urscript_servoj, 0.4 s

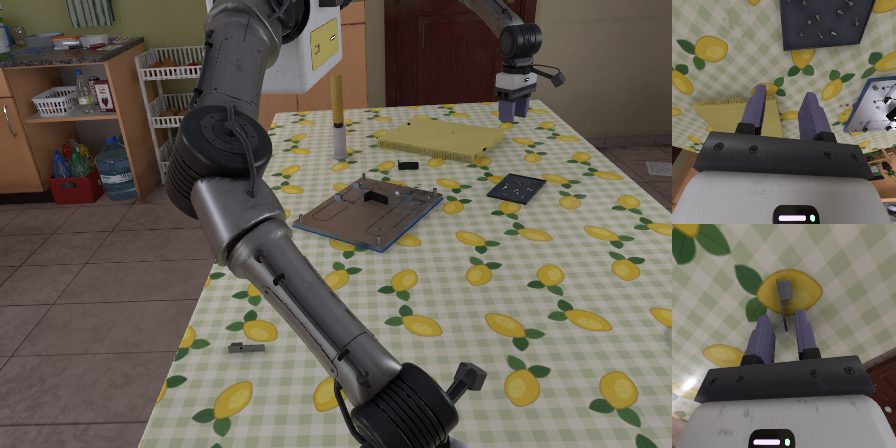R joints 26 72 -56 51 118 -63 70, 366 -689 24, 12 33 -94, 94 -34 0, 27. L joints 92 51 -117 108 84 -66 20, 481 271 163, 0 0 -100, -62 -79 0, 42. Torso joints 377. Base. Camera 389 -1094 571, -24 85 -47, 97 24 -6
servoj([0.4495, 1.2623, -0.9729, 0.8831, 2.0669, -1.0968, 1.2130]) # right
rq_move(181) # right
servoj([1.6125, 0.8871, -2.0360, 1.8862, 1.4579, -1.1458, 0.3540]) # left
rq_move(142) # left
set_torso([0.377])
set_base([0.000, 0.000, 0.0000])

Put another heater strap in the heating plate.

servoj([0.4494, 1.2498, -0.9724, 0.8666, 2.0629, -1.0945, 1.2060]) # right
rq_move(213) # right
set_base([0.000, 0.000, -0.0005])
